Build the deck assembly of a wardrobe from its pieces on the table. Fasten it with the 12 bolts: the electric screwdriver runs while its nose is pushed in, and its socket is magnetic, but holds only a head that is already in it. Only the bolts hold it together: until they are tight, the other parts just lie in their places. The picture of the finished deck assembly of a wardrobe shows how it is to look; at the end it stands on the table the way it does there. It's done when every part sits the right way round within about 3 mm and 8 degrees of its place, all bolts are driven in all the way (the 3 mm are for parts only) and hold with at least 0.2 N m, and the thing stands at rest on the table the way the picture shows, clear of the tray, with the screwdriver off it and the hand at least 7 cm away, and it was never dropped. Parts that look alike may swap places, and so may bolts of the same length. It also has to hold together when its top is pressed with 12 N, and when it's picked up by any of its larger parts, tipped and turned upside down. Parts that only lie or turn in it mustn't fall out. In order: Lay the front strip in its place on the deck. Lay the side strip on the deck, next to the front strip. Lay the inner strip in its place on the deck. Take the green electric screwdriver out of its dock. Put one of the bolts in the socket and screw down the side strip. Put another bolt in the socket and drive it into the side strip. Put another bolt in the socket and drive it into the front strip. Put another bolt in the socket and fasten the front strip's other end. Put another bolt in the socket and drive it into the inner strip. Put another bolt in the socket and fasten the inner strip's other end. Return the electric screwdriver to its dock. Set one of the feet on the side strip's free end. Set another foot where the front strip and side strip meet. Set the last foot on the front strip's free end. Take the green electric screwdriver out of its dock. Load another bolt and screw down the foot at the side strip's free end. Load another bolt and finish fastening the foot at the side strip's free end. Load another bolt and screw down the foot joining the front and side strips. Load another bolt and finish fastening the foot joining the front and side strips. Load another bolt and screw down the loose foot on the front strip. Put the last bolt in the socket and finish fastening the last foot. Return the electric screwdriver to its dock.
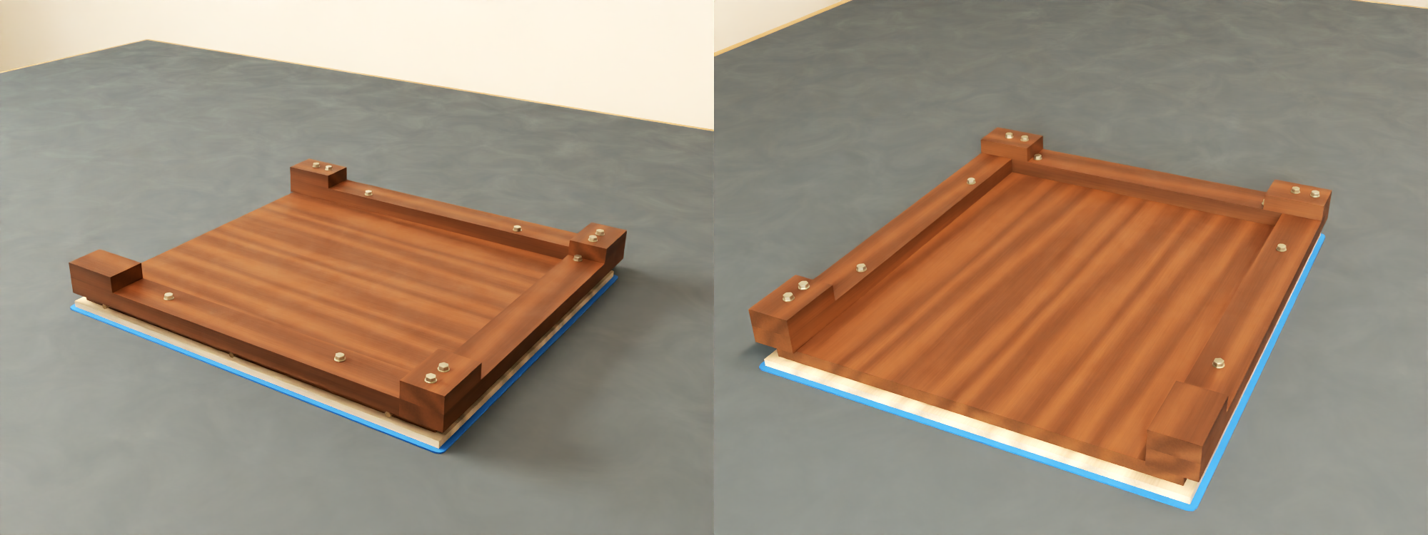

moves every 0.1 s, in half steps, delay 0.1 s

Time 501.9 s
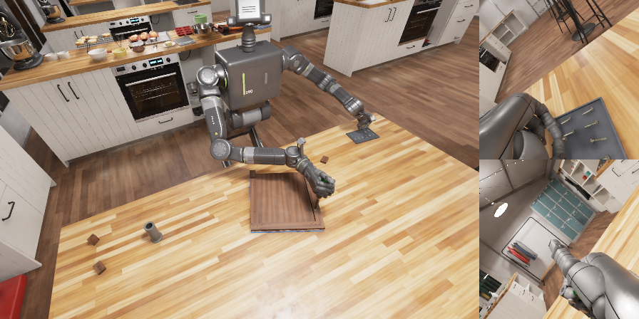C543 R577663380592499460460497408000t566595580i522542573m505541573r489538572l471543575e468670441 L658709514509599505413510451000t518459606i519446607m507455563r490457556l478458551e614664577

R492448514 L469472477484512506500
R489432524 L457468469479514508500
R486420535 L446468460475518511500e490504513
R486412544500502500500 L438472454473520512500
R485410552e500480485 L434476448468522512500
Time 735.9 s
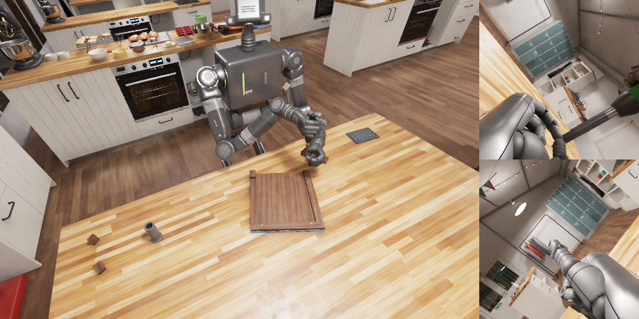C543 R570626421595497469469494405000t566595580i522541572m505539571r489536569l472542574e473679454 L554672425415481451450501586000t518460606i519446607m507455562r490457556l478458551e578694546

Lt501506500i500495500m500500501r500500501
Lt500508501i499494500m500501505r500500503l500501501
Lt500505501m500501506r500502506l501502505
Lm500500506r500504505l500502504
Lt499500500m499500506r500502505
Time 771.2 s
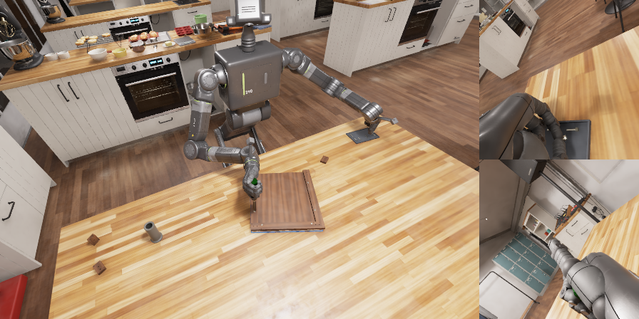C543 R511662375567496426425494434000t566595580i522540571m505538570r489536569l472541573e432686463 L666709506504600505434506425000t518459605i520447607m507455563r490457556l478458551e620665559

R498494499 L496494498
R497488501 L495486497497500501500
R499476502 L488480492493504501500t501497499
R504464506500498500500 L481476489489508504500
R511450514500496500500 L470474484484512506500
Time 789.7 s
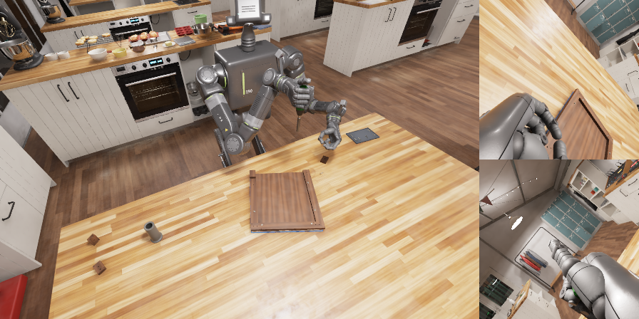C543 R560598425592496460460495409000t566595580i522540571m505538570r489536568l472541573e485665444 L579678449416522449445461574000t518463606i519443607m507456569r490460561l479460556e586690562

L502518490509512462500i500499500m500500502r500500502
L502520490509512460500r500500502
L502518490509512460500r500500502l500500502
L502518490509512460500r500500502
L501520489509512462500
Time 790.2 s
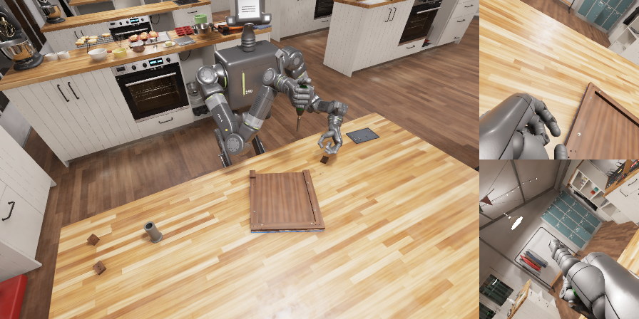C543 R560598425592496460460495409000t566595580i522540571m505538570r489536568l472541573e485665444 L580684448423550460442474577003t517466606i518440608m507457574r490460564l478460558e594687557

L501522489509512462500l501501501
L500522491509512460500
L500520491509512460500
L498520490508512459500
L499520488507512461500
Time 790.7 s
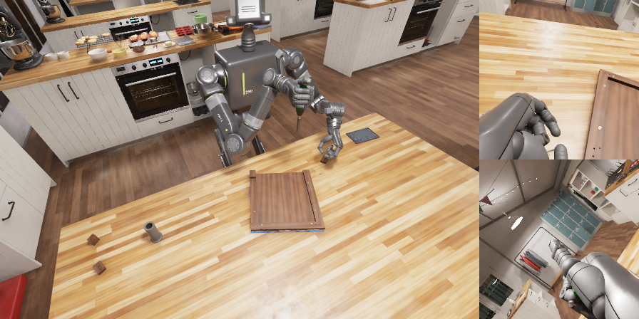C543 R560598425592496460460495409000t566595580i522540571m505538570r489536568l472541573e485665444 L581691446440575472444486582003t518466606i518440608m507457574r490460566l479461560e600684552

L499522488509512462500
L499522488509512462500
L497522488509512460500
L497522488508512459500
L496522489508512459500
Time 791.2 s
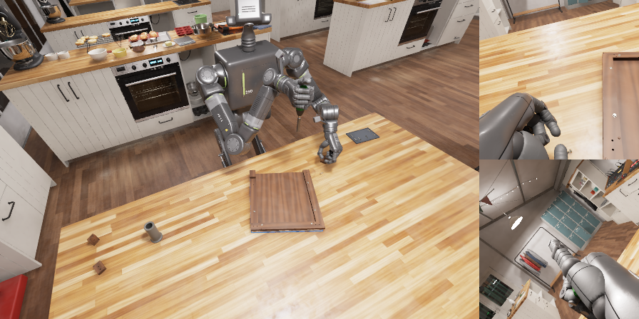C543 R560598425592496460460495409000t566595580i522540571m505538570r489536568l472541573e485665444 L582697443464592482450498587003t518466606i518440608m507457574r490460566l479461560e602682545

L495524491509512462500
L496524494508512464500
L496524494508510464500
L495518496507508470500
L495512496506506478500
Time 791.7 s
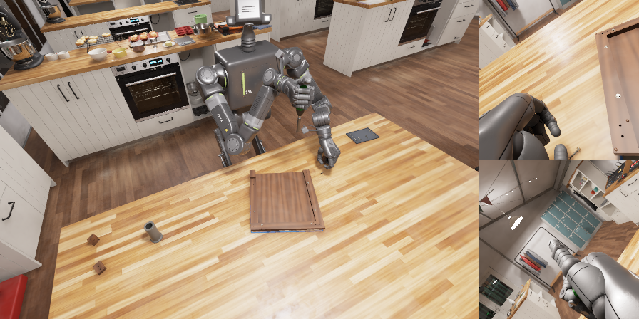C543 R560598425592496460460495409000t566595580i522540571m505538570r489536568l472541573e485665444 L583704441493599490459506591003t518466606i518440608m507457574r490460566l479461560e602682539

L496506498503504488500
L498500499500502496500
L497498501
hold
hold
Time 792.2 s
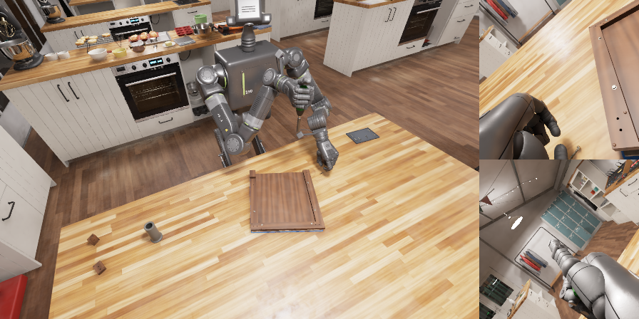C543 R560598425592496460460495409000t566595580i522540571m505538570r489536568l472541573e485665444 L583706441503600492463508593003t518466606i518440608m507457574r490460566l479461560e602682537

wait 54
L499502502
L501510503
L502522505501500498500
L501534503
L499540502
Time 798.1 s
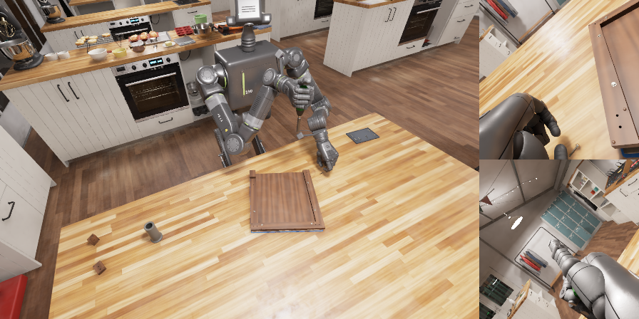C543 R560598425592496460460495409000t566595580i522540571m505538570r489536568l472541573e485665444 L584708441503600493463508592003t518466606i518440608m507457574r490460566l479461560e601682538

L499538502
L499526502
L497516501
hold
L497502501
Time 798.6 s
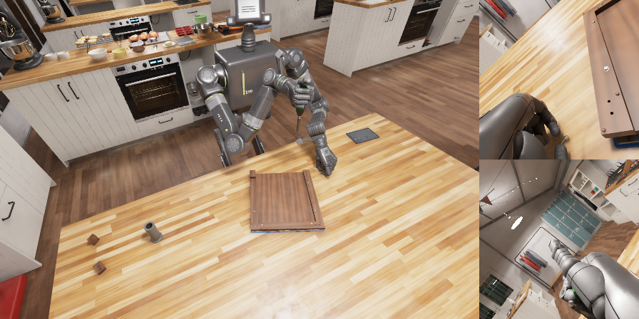C543 R560598425592496460460495409000t566595580i522540571m505538570r489536568l472541573e485665444 L584716441503600493463508593003t518466606i518440608m507457574r490460566l479461560e600684540

hold
hold
hold
Le478514505
hold
hold
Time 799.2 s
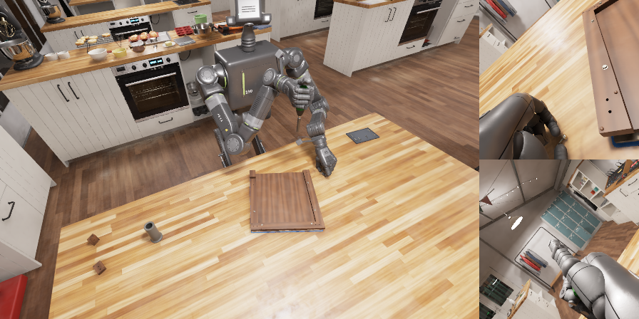C543 R560598425592496460460495409000t566595580i522540571m505538570r489536568l472541573e485665444 L584716441504600493463508593003t518466606i518440608m507457574r490460566l479461560e599685541

L498500499
L498502499
L498504499
hold
L497504501
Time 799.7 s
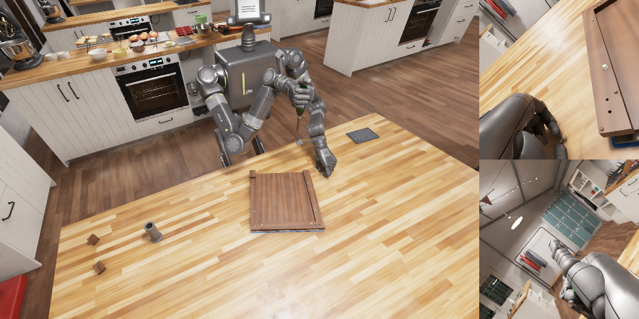C543 R560598425592496460460495409000t566595580i522540571m505538570r489536568l472541573e485665444 L584717441504600493463508593003t518466606i518440608m507457574r490460566l479461560e597686541

hold
L500504500t500498499i500503499m500500499r500500499l500500499
L500504500t501495499i501505498m500500497r500500497l500500497
Lt501494498i501506497l501500497
Lt501494499i501505498m500500497r500500497
Lm500500497r500500497l501499497
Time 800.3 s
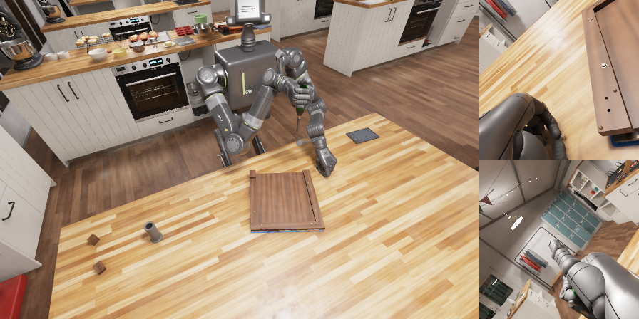C543 R559598425592496460460495409000t566595580i522540571m505538570r489536568l472541573e485665444 L584717441504600493463508593000t518461604i519445605m507457571r490460563l479461557e597686541

Lt500499500i500501500m500500497
L497502501t500498499i500502499m500500497r500500497
Lt500499500m500500497r500500497l500500498
Lt500498500i500503499m500500497l500500498
Li500503500m500500497r500499498l500500498
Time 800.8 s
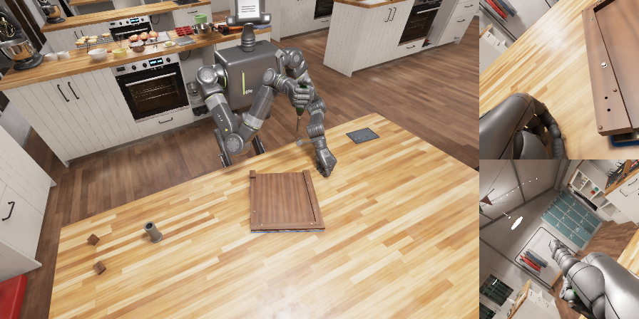C543 R559598425592496460460495409000t566595580i522540571m505538570r489536568l472541573e485665444 L584718441504600492463508592000t518460603i519446605m507457567r491460559l479460554e597686541

Lr499499498l500499498
Lt500497500m500499498
L497504501t500500501i500501500r499499499l500499499
Lm500499501r500498501l500500501
Lm500500503r500499502
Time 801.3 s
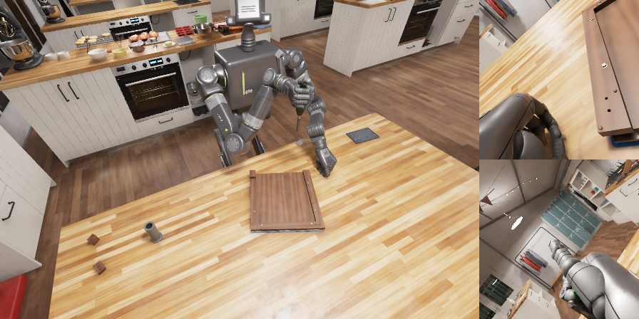C543 R559598425592496460460495409000t566595580i522540571m505538570r489536568l472541573e485665444 L584717441504600492463509592000t518460604i519446606m507456563r490459557l479459552e597686541

Ll500500502
L497502501r500500502
Lm500500501
Lt500499500i500502499
hold
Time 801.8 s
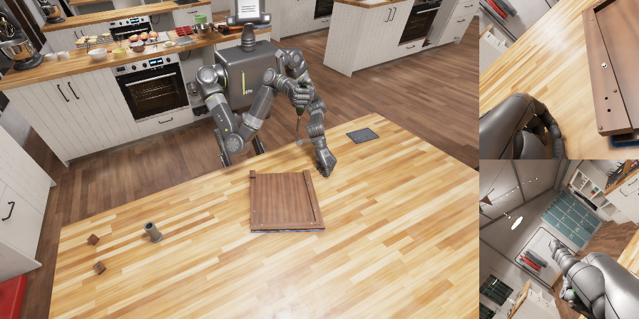C543 R559598425592496460460495409000t566595580i522540571m505538570r489536568l472541573e485665444 L584717441504600492463508592000t518460604i519446606m507456566r490458560l478459554e597686541

Lm500500501
Ll501501501
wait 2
Le419542509
hold
L497502501500500500500
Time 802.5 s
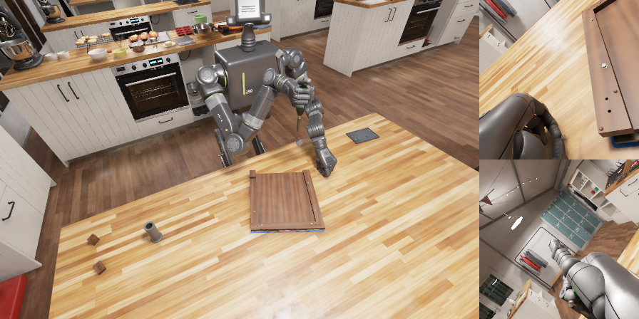C543 R560598425592496460460495409000t566595580i522540571m505538570r489536568l472541573e485665444 L584717441503600492463508593000t518459604i519446606m507456567r490458560l479460555e593688542

L499498502
L499490502
L499476502
L498466499
L498462499i500503499
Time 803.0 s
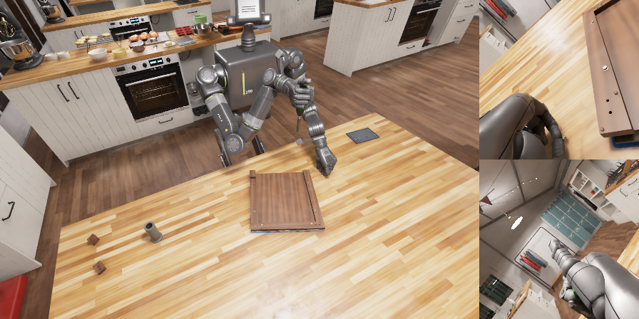C543 R560598425592496460460495409000t566595580i522540571m505538570r489536568l472541573e485665444 L584715441503600492463508593000t518460604i519446606m507456567r490458560l479460555e587691542

L498470499t501498500m500500499r500500499l500499499
L500482500t501497499i501504498
Lt501496499i501504498m500499498r500500498l500499498
Lt500495498i501505497m500499498r500499498
L497498501m500499497r500499498l500499498
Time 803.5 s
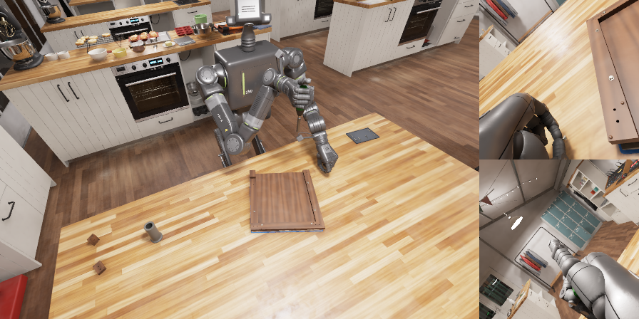C543 R560598425592496460460495409000t566595580i522540571m505538570r489536568l472541573e485665444 L584711441504600492463508593000t518459605i519447607m507456566r490458559l479459553e588690540

Li501506497r500499498
hold
Ll500500499
Lt501494497
hold
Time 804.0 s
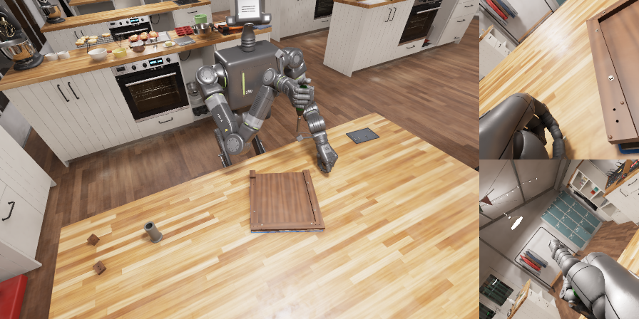C543 R559598425592496460460495409000t566595580i522540571m505538570r489536568l472541573e485665444 L584711441504600492463508593000t518459605i519447607m507455563r490457556l478458551e588690540

Lm500500499
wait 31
R494498493500502500500 L498492499499500502500
R491498485500504500500 L496484498
R486500467502508501500 L492476494498502508500
R481500454501512503500 L486474492498504514500
R476502436501516503500 L481470485496506522500
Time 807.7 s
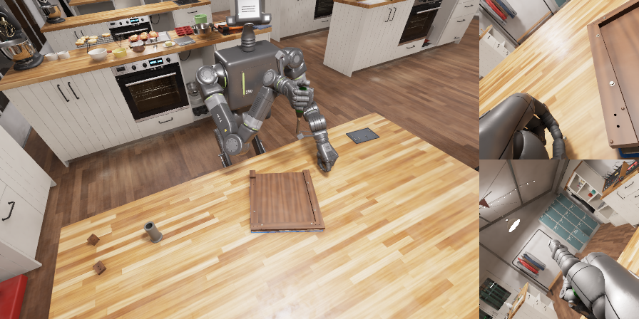C543 R558598421590496457457495410000t566595580i522540571m505538570r489536568l472541573e484665443 L583708440500600492464508593000t518459605i519447607m507455562r490457556l478458551e588690539

R471504423499520502500 L474466479496506529500
R471504414500522500500 L470464473495506535500
R473504415500522500500 L467468472494508537500
R477502426502518501500 L468470470493508539500
R479502440502516501500e484490486 L468472470492508541500
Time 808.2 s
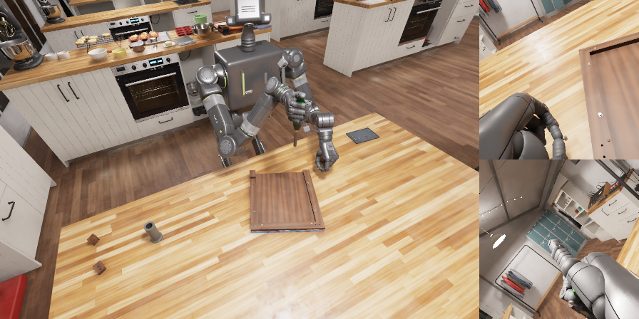C543 R552600402582496443443495418000t566595580i522540571m505538570r489536568l472541573e479664440 L576701435474596489468502595000t518459605i519447607m507455562r490457556l478458551e587690534

R484500458502512501500 L467470472492508541500
R488500473500510500500 L466470473492508541500
R494498489 L462472474492508541500
L462472472492508541500
R497496501 L461470471492508541500e494496475
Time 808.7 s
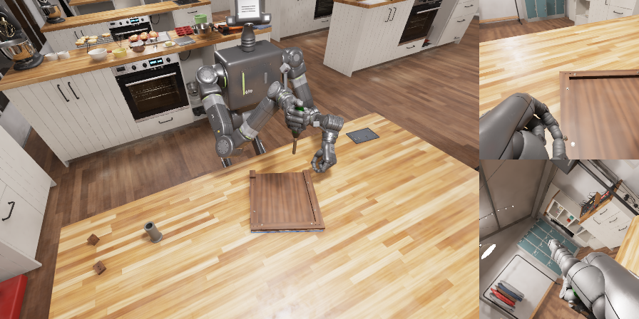C543 R549601393577496437437495423000t566595580i522540571m505538570r489536568l472541573e477663439 L567694428443581487474498597000t518459605i519447607m507455562r490457556l478458551e584689528

L463470470492508541500e507492479
L465472471492508541500
L467474472492508541500e499494478
L462474472492508541500e501492478
L462474472492508541500e507490479
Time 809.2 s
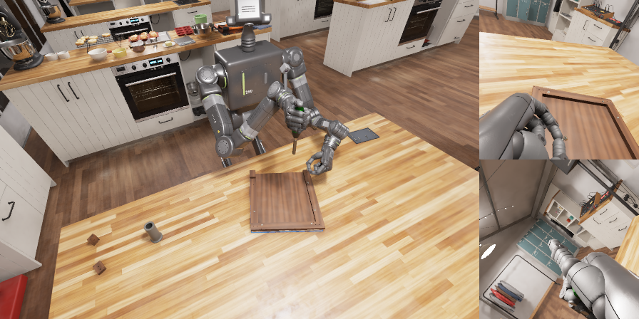C543 R549600393577496437437495423000t566595580i522540571m505538570r489536568l472541573e477663438 L557687420419557487482496598000t518459605i519447607m507455562r490457556l478458551e583688523

L463474470492508541500e502490477
L463476470494508541500e496490474
L461474469492508541500e492490470
L461476469493508539500e487492470
L459476470493508539500e484492468
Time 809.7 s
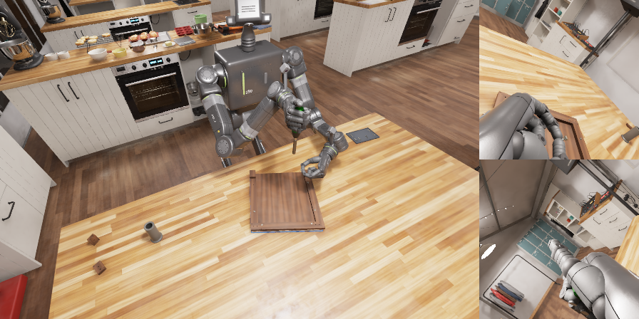C543 R549600393577496437437495423000t566595580i522540571m505538570r489536568l472541573e477663439 L548680413404526492491497599000t518459605i519447607m507455562r490457556l478458551e584686517

L458476472494508541500e480492467
L460476473493508539500e474492466
L464478473494506537500
L467480476494506532500
L472484480496504527500
